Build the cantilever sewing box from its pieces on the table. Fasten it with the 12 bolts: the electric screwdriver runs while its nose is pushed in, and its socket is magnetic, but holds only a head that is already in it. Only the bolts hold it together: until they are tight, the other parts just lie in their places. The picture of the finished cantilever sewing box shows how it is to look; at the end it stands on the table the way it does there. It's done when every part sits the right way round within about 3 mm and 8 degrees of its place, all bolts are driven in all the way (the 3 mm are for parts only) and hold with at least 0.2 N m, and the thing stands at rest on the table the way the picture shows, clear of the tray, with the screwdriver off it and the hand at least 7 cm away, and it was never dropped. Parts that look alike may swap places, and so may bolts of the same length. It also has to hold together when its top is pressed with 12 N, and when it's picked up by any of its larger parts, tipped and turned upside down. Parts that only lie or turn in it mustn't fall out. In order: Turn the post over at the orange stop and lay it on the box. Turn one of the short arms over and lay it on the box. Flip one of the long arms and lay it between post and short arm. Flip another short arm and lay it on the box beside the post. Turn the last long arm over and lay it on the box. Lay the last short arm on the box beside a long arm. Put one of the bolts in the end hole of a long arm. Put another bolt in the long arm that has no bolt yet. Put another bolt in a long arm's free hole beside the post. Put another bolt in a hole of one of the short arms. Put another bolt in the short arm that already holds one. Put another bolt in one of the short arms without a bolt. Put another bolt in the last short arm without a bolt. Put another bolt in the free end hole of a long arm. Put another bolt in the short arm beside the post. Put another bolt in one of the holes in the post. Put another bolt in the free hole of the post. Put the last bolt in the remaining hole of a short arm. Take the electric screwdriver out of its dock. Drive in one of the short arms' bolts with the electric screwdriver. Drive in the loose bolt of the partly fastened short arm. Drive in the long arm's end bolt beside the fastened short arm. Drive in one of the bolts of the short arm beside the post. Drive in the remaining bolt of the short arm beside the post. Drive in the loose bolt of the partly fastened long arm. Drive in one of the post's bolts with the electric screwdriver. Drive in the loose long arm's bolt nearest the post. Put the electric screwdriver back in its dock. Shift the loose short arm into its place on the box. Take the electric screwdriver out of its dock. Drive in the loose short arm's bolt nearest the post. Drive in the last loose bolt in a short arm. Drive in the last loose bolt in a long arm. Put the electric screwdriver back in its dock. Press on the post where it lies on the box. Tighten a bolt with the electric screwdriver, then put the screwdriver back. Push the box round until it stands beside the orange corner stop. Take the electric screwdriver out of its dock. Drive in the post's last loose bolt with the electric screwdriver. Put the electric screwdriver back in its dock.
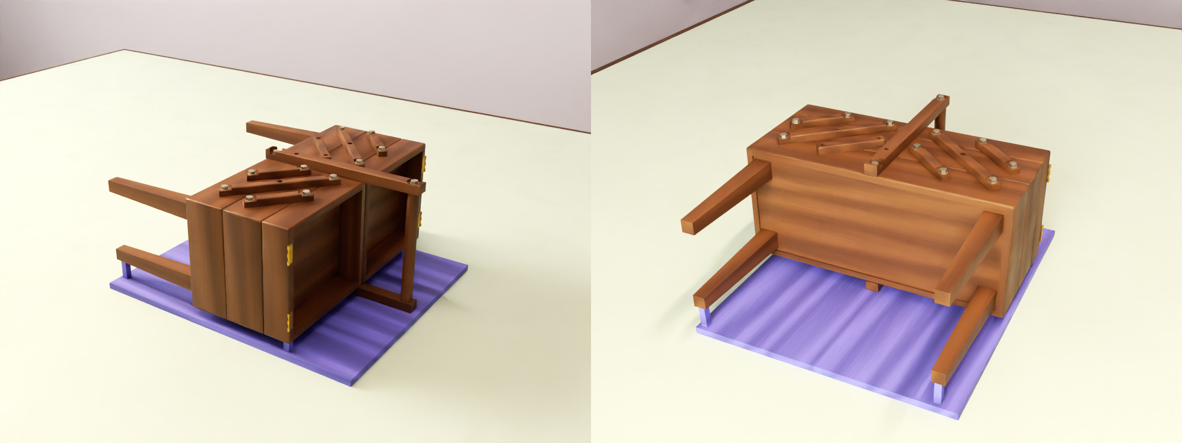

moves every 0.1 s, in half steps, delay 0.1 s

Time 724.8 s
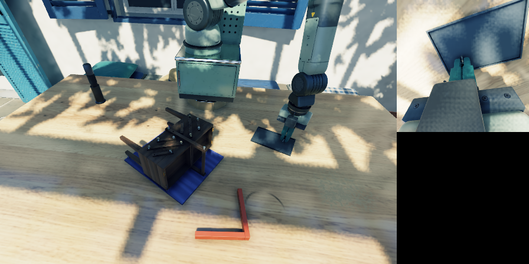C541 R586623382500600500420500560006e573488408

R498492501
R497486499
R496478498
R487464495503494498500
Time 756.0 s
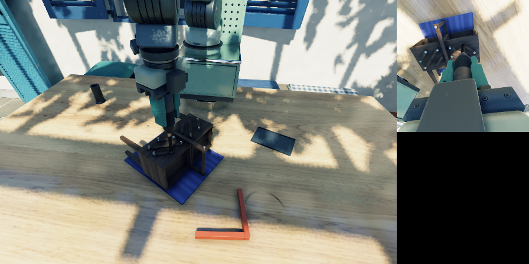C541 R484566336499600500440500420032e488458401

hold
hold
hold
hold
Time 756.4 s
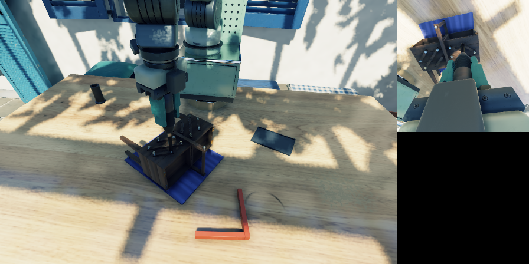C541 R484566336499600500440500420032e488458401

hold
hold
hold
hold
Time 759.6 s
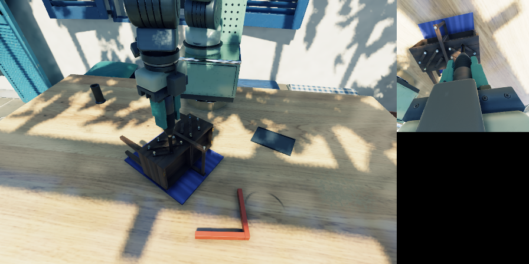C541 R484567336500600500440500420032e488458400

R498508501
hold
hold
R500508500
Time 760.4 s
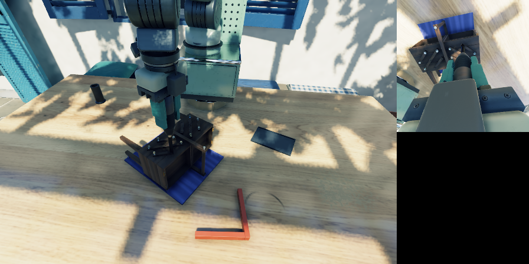C541 R484568336500600500440500420032e488458400

hold
hold
hold
R498510501
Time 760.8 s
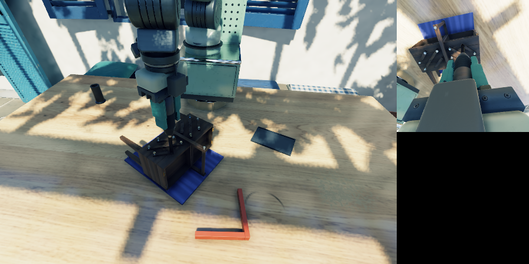C541 R484568336499600500440500420032e488458400

hold
hold
hold
hold
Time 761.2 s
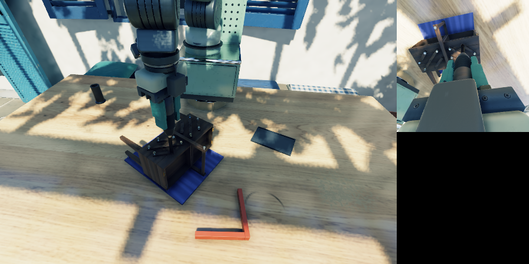C541 R484568336500600500440500420032e488458400

R500510500
hold
hold
hold
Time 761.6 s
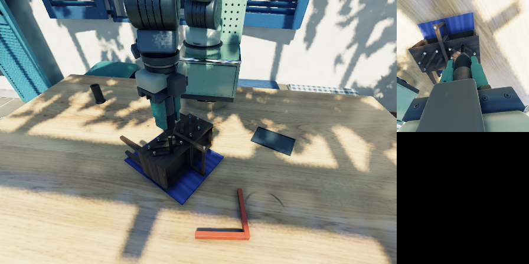C541 R484568336500600500440500420032e488458400

hold
hold
R498510501
hold
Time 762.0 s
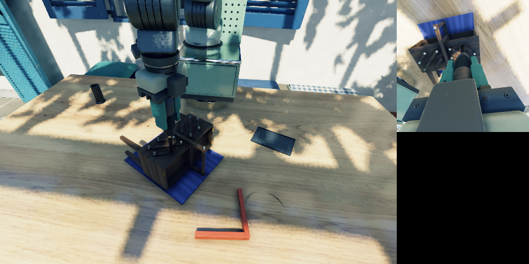C541 R484568336500600500440500420032e488459399

hold
R500510500
hold
hold
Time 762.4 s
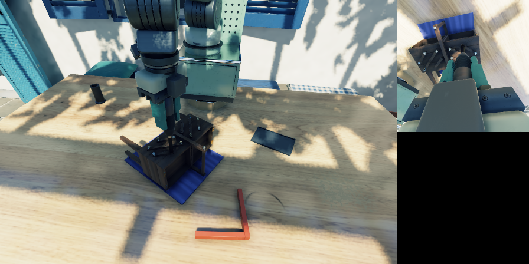C541 R484568336500600500440500420032e488459399

hold
hold
hold
R498510501
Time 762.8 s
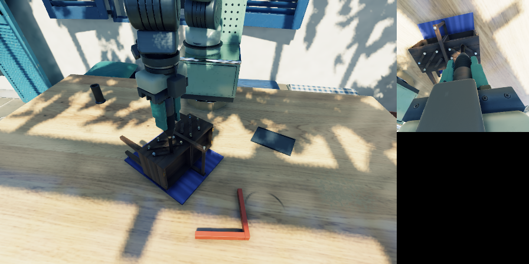C541 R484569336500600500440500420032e488459399

hold
hold
R500510500
hold
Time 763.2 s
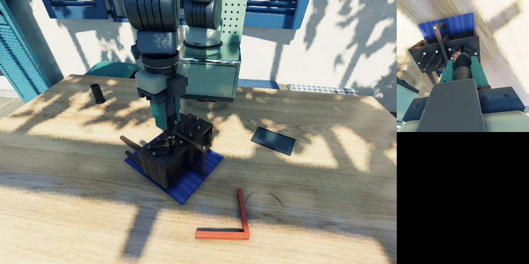C541 R484569336500600500440500420032e487459399

hold
hold
hold
hold
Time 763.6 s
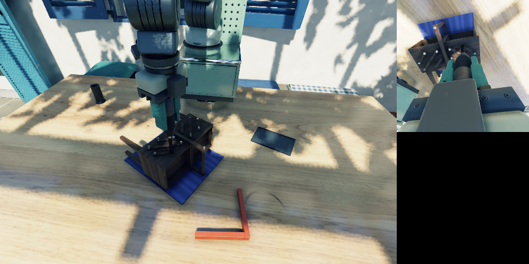C541 R484569336500600500440500420032e488459399

hold
hold
hold
hold
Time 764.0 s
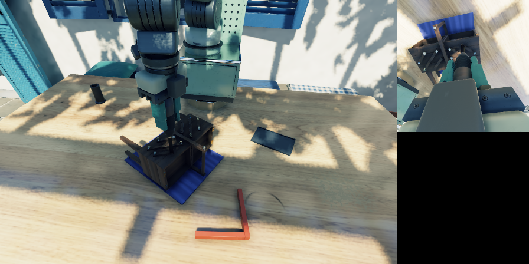C541 R484569336500600500440500420032e488459399

R498508501
hold
hold
R500510500
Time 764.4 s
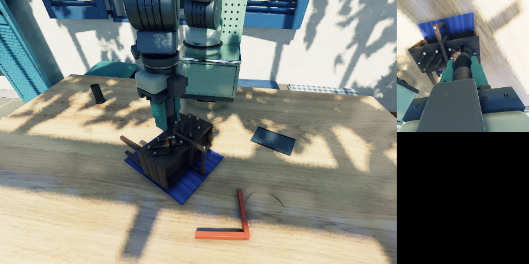C541 R484569336500600500440500420032e487459399

hold
hold
hold
hold
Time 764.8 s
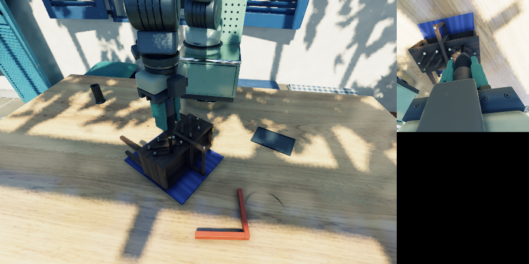C541 R484569336500600500440500420032e488459399

hold
hold
hold
hold
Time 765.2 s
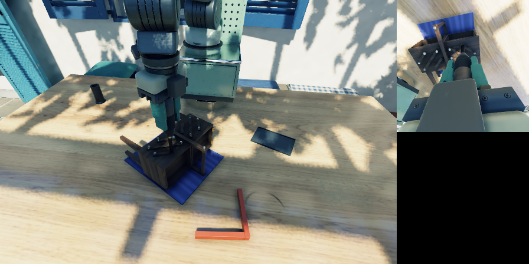C541 R484569336500600500440500420032e488459399

hold
hold
R498508501
R499478503
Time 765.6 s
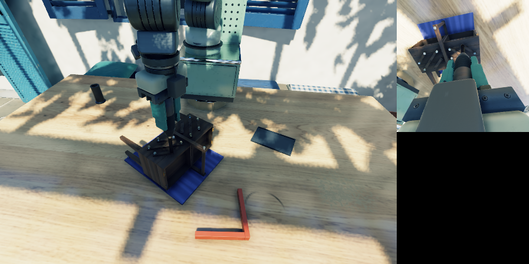C541 R484569336500600500440500420032e488459399

R499444503
R493444500
R484468494
R467490491
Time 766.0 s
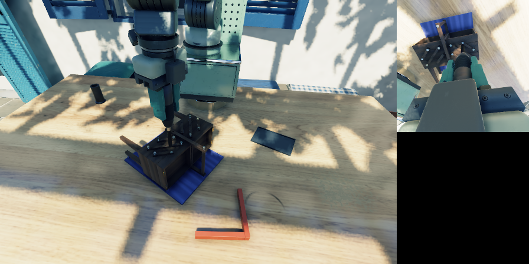C541 R484561336499600499440499420032e488455403

R456494489
R458494488
R469494490
R481496493
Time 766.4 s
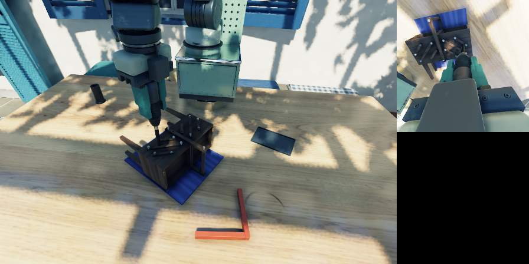C541 R476559334500600500440500420032e485457403

hold
hold
R500498500
hold
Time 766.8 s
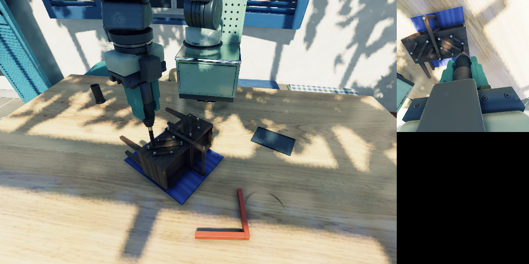C541 R474559334499600500440499420032e484457402

hold
hold
hold
hold
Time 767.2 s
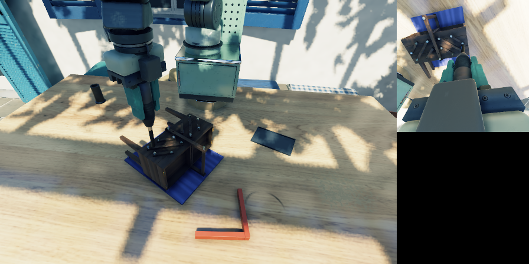C541 R474559334499600500440499420032e484457402

hold
hold
hold
hold
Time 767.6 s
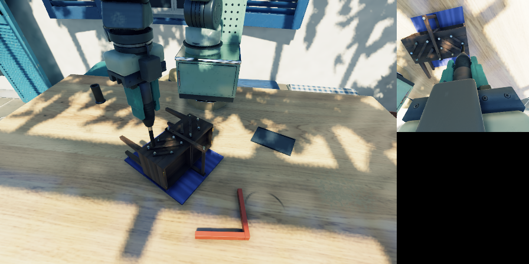C541 R474559334499600500440499420032e484457402

hold
hold
hold
hold
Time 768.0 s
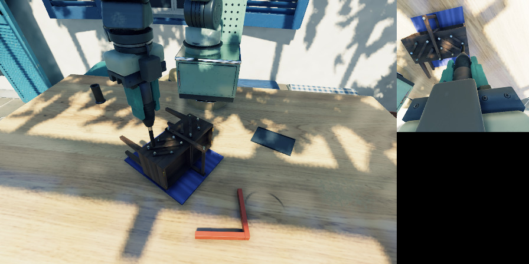C541 R474559334499600500440499420032e484457402

hold
hold
hold
hold
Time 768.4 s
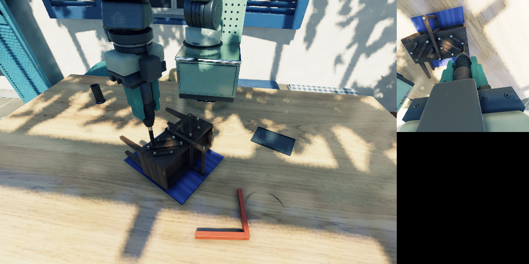C541 R474559334499600500440499420032e484457402

hold
hold
hold
hold
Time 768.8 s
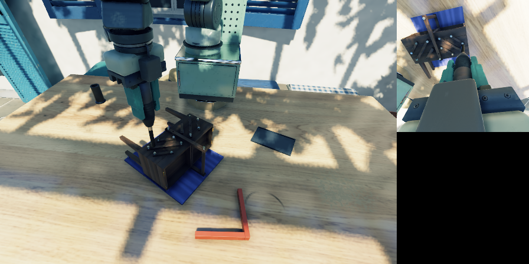C541 R474559334499600500440499420032e484457402

hold
hold
hold
hold
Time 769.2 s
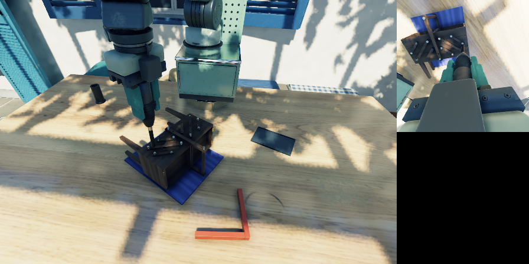C541 R474559334499600500440499420032e484457402

hold
hold
hold
hold
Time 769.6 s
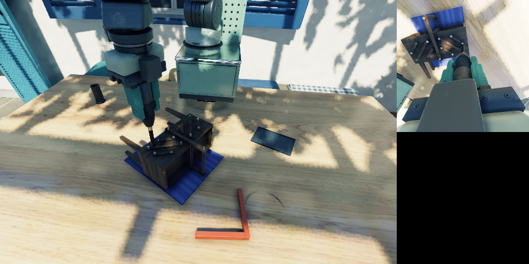C541 R474559334499600500440499420032e484457402

hold
hold
R500504500
R498510501
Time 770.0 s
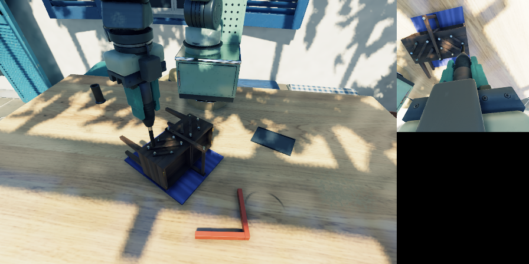C541 R474559334499600500440499420032e484457402

R498520504
R497526502
R498526501
R498518501
